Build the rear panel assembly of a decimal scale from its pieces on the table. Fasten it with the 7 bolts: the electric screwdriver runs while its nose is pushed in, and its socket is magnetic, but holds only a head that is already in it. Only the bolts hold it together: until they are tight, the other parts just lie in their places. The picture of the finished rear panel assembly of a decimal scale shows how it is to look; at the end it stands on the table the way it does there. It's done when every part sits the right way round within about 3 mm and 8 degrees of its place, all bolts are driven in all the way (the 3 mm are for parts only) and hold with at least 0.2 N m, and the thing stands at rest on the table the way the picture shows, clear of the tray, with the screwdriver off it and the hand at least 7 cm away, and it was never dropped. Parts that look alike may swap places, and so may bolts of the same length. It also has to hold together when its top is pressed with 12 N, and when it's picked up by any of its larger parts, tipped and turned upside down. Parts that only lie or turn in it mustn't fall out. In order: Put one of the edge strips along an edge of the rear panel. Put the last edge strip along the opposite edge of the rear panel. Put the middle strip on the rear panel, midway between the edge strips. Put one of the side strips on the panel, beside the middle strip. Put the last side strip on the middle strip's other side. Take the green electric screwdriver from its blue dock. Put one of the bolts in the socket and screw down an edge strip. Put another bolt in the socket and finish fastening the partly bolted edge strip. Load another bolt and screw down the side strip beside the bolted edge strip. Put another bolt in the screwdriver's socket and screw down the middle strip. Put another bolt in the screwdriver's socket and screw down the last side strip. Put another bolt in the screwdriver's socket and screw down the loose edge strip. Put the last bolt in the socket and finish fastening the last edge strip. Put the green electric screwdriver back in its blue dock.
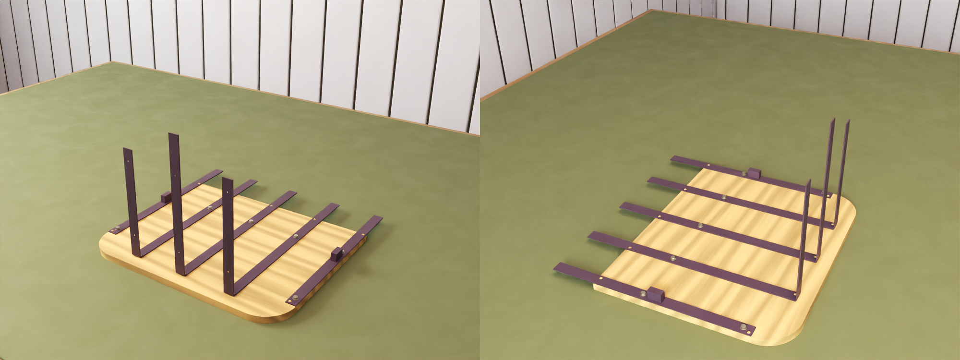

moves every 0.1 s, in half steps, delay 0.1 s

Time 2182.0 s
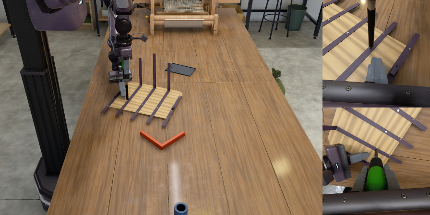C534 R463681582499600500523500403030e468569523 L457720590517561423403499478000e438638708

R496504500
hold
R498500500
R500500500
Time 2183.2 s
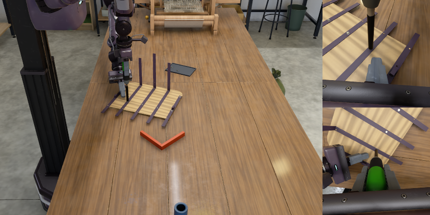C534 R463683582499600500523500403030e468570523 L457720590517561423403499478000e438638708

hold
R498500498
R500502498500500500500
hold
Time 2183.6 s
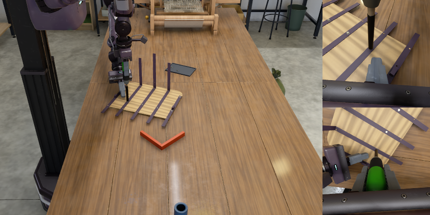C534 R463683582499600500523500403030e468570523 L457720590517561423403499478000e438638708

R500502500
hold
R498502500
hold
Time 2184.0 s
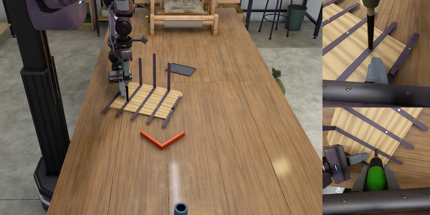C534 R463683582499600500523500403030e468570523 L457720590517561423403499478000e438638708

R498502500
hold
hold
R498504500
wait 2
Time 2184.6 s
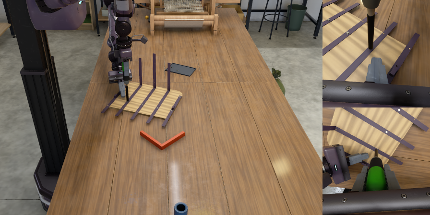C534 R462683582499600500523500403030e468570523 L457720590517561423403499478000e438638708

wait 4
R498504500
hold
hold
hold
R498504500
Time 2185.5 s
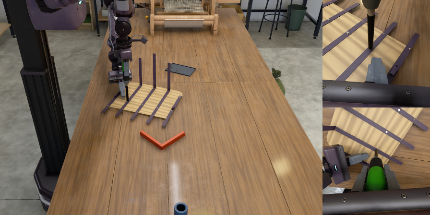C534 R462683582499600500523500403030e468570523 L457720590517561423403499478000e438638708

hold
hold
R500504500
hold
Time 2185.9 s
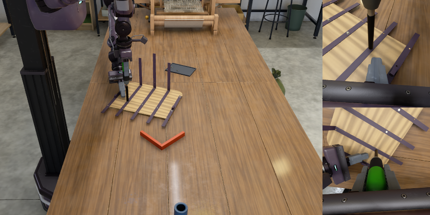C534 R462683582499600500523500403030e468570523 L457720590517561423403499478000e438638708

hold
R498506500
hold
hold
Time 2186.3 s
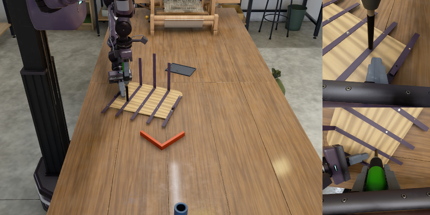C534 R463684582499600500524500403030e468570524 L457720590517561423403499478000e438638708

hold
hold
hold
hold
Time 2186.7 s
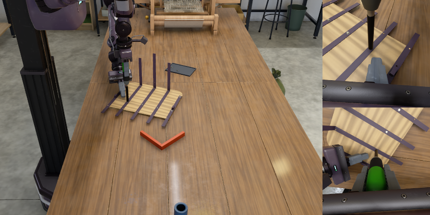C534 R463684582499600500524500403030e468570524 L457720590517561423403499478000e438638708

hold
hold
R498506500
hold
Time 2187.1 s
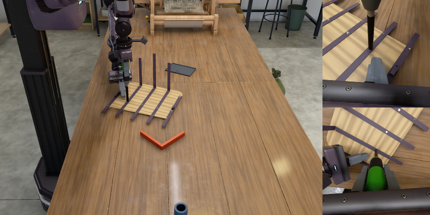C534 R463684582499600500524500403030e468570524 L457720590517561423403499478000e438638708

hold
hold
hold
R498506500
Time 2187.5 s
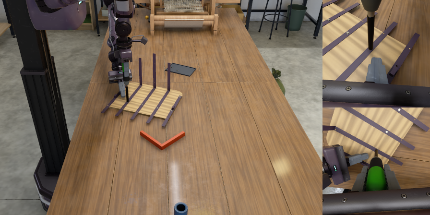C534 R462684582499600500524500403030e468570524 L457720590517561423403499478000e438638708

hold
hold
R498506500
hold
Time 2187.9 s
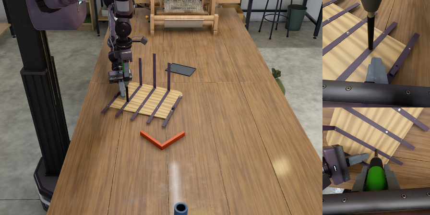C534 R462684582499600500524500403030e469571524 L457720590517561423403499478000e438638708

hold
hold
hold
hold
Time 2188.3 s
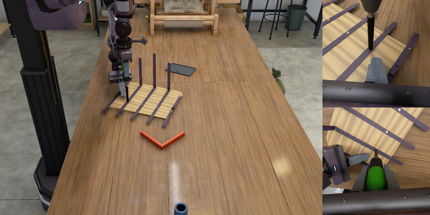C534 R462684582499600500524500403030e469571524 L457720590517561423403499478000e438638708

hold
hold
hold
hold
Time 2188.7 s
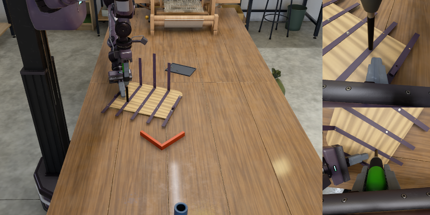C534 R462684582499600500524500403030e469571524 L457720590517561423403499478000e438638708

hold
hold
hold
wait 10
R498500500
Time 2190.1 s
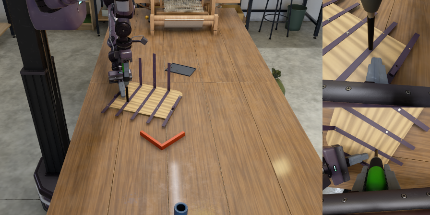C534 R462684582499600500524500403030e469571524 L457720590517561423403499478000e438638708

R498490500
R498476500
R498460500
R498452500
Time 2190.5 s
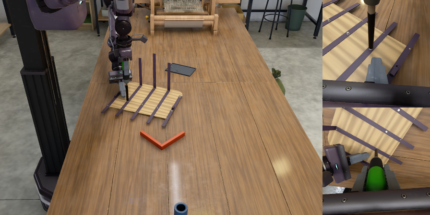C534 R463679582499600500523500403030e467568522 L457720590517561423403499478000e438638708

R498452500
R500456500
R500462500
R498474500
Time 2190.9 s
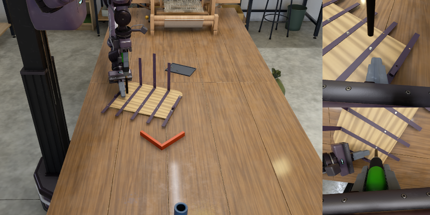C534 R463670582499600500523500403030e464562519 L457720590517561423403499478000e438638708

hold
R498496500
hold
hold
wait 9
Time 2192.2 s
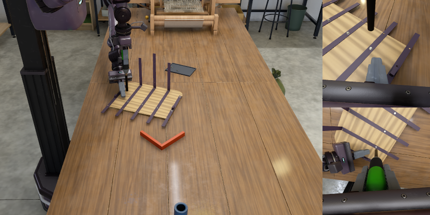C534 R463669582499600500523500403030e463562519 L457720590517561423403499478000e438638708

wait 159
L498500502
R505492495500500498500 L498478502
R509486489500502496500 L498452502502496504500
R514484484500504496500 L502434504500482518500
R516482480501504494500 L505428507498466534514
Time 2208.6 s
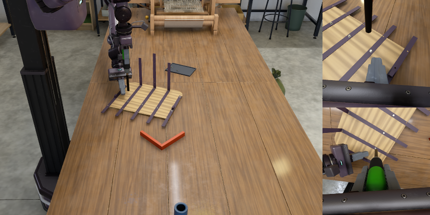C534 R464667581501600500522500403030e461561516 L457713591518562424403496474000e437634712

R521478476501502492500 L509424509499456544506e503476523
R523476474501504492500e473484475 L509422511500450548507
R528472471501504492500 L511420511500448550500
R530470469501504492500 L509420511498448550500
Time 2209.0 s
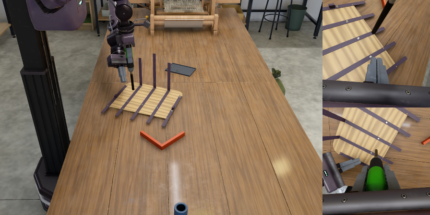C534 R470663575506600501520500402030e455558510 L459696593521568430424466444012e438629716

R530468469501506490500 L509422511498450550500
R530468467499506490500 L509422511500450552506
R530468467499504490500 L514430516500448550500e534488482
R532470467501506490500 L523442525500446548500
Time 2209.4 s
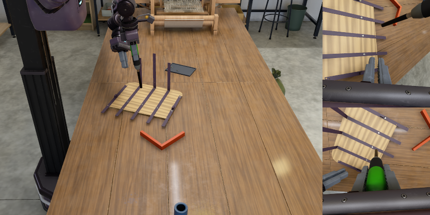C534 R477656568513599501516499401030e448556503 L461679596519576438469445423006e443626715

R532470467501506490500 L534462536499444546500
R532468467501506490500 L549482548501440542503
R530466469501506490500 L556496555501438540500
R530466469499504490500 L558500557502438538500
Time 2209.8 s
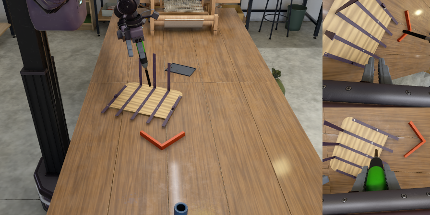C534 R484650561521598502511499401030e441557496 L471672605519582446524443421008e446622716

R530468467499504490500 L560500559502438538500
R530470469501506490500 L560500559502438538503
R530470469501506490500 L558502557500438536500
R528470471501504490500e479498490 L558502557500438534500e512478503
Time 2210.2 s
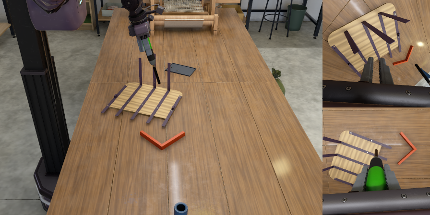C534 R492643554528596501507499400030e435558492 L484672617517588456572458444011e446619717

R525470473501504492500 L558500559500436532500e516468504
R523472474499504492500 L558500559501434528500e516466504
R521476476499504492500 L557500561503434525500e516466502
R521478478501504492500 L557498561503432523500e518464500
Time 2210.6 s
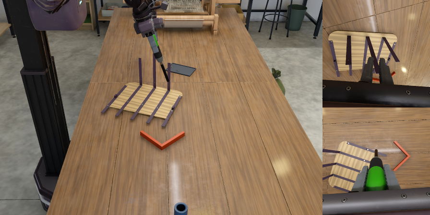C534 R498638547534594500504499400030e431558489 L498672630516592464597479488011e449611718

R519478478501504494500 L558498559501432522500e521464496
R516480480501504494500 L558500559501432522500e523466491
R516480484501504494500 L558500559503432523500e526462485
R514482485501502494500 L556500559503432523500e530460481
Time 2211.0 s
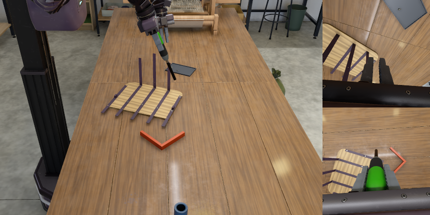C534 R502634543538593500501500400030e428559488 L511673643515596474592496539011e454603717

R512484485501502494500 L552506556504430521500e529466479
R510486487 L546514552504430519500e527478475
R507486491500502496500 L534534538502430514500
R505490493 L521558527503430510500
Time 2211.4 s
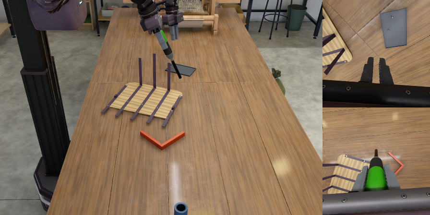C534 R506631540541591500500500400030e426560487 L523675655511598484559507580011e459599713

L514572520505430507500
L512576518505428507500
L508578515505428507500
R498496500 L509576513505432505500e519534460
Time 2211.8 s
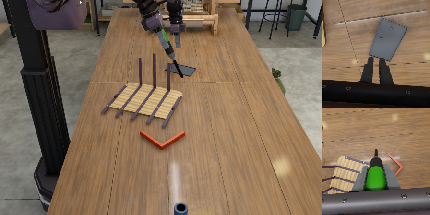C534 R506630539542591500499500400030e426560486 L527691660510599494508506600011e462607706

L507568513505438505500
L505560511504444504500
L501556510504456502500
L499552508504468500500
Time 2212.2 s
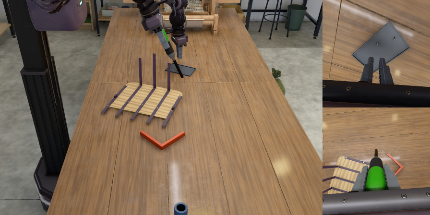C534 R507630539541591500499500400030e426561486 L529707662507600502463501593011e464614698

L500544504502482500500
L498536500
L498520500
hold
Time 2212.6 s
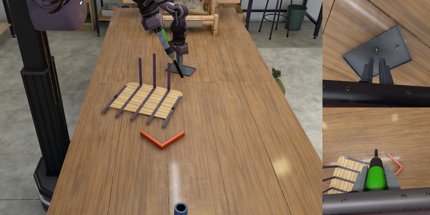C534 R507630539541591500499500400030e426561486 L529716663506600504452499588011e465618694

L498498502
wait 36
L496500502
L492512499
L490524497
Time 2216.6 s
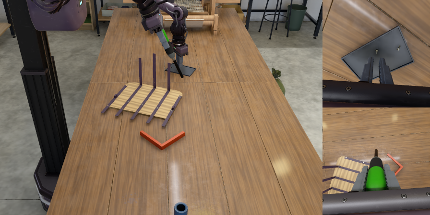C534 R507630539541591500499500400030e426561486 L529717663506600504453500588011e464618694

L494524497
L500518502
L502510502
hold
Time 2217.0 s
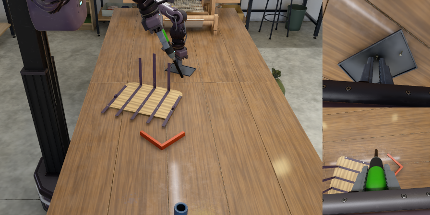C534 R507630539541591500499500400030e426561486 L528722662506600504453500588011e464620692

hold
hold
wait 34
L496502502
L496504502500500500497
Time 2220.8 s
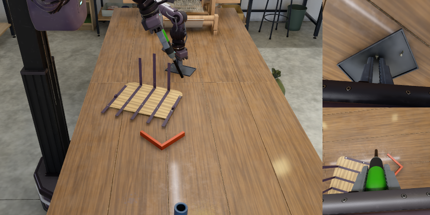C534 R507630539541591500499500400030e426561486 L528722662506600504453500588011e464621692

L496502502500500500509
hold
hold
L498500502500500500497
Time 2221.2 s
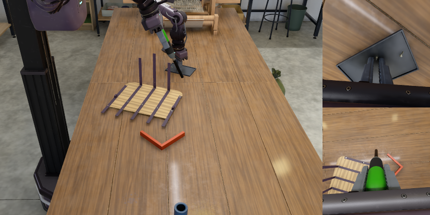C534 R507630539541591500499500400030e426561486 L528723662506600504453500588006e464621692

hold
hold
L498500502500500500509
hold
L498500502500500500497
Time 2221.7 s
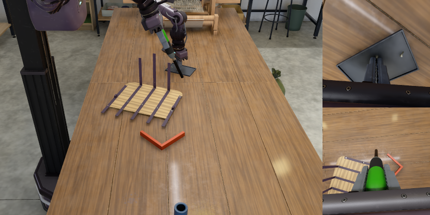C534 R507630538541591500499500400030e426561486 L528723662506600504453500588002e464621691

hold
L498500500500500498497
hold
L498498502500500500500
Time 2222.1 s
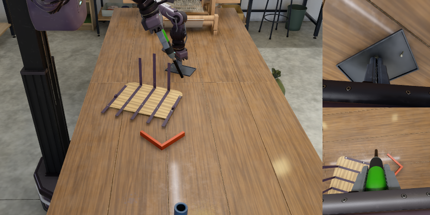C534 R507630539541591500499500400030e426561486 L528723662507600504453500588002e464621692

hold
hold
L498498500500500500509
hold
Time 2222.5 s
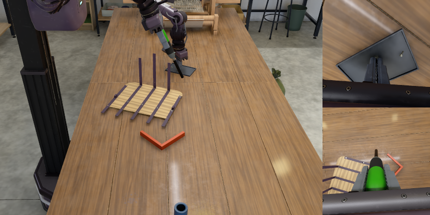C534 R507630539541591500499500400030e426561486 L528723663506600504453499588002e464621691

hold
L496498502
hold
L498498502498500500507
